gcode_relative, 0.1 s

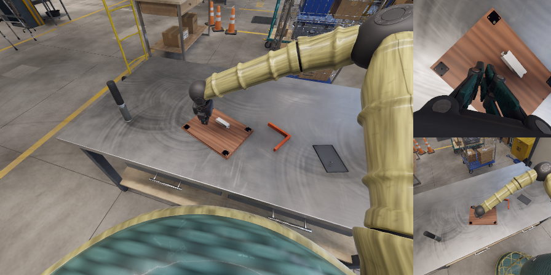R 723 136 80, 35 -1 -94, -2 -100 0, 6. Camera 126 14 664, 63 12 -77, 19 -98 0

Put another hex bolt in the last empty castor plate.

G91 G1 X5.2 Y21.0 Z-2.1 A0.2 B4.8 C-1.5 S0.0
